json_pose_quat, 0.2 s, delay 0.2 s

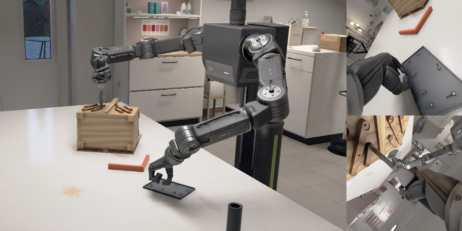R 582 -194 288, 78 60 -19, -62 76 -19, 0, tips 14 40 102, 18 46 104, 4 28 98, -11 39 103, -23 40 91. L 526 288 25, 1 0 -100, -53 85 0, 3, tips 15 -28 90, 15 -51 91, 6 -36 62, -9 -34 56, -18 -32 50. Base. Camera 1152 1484 622, -47 -84 -26, -88 48 4
{"right": {"position": [0.582, -0.194, 0.288], "rotation": [0.621, -0.317, 0.703, 0.144], "gripper": 0.000, "thumb": [0.014, 0.040, 0.102], "index": [0.018, 0.046, 0.104], "middle": [0.004, 0.028, 0.098], "ring": [-0.011, 0.039, 0.103], "little": [-0.023, 0.040, 0.091]}, "left": {"position": [0.526, 0.288, 0.025], "rotation": [0.002, -0.275, 0.962, -0.001], "gripper": 0.003, "thumb": [0.015, -0.028, 0.090], "index": [0.015, -0.051, 0.091], "middle": [0.006, -0.036, 0.062], "ring": [-0.009, -0.034, 0.056], "little": [-0.018, -0.032, 0.050]}, "base": [0.000, 0.000, 0.000]}

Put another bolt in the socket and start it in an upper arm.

{"right": {"position": [0.580, -0.192, 0.288], "rotation": [0.621, -0.316, 0.702, 0.144], "thumb": [0.016, 0.057, 0.094], "index": [0.017, 0.032, 0.097], "middle": [0.004, 0.028, 0.097], "little": [-0.023, 0.038, 0.090]}, "left": {"rotation": [0.003, -0.275, 0.962, -0.002], "index": [0.015, -0.050, 0.091], "ring": [-0.009, -0.034, 0.055], "little": [-0.017, -0.032, 0.050]}}
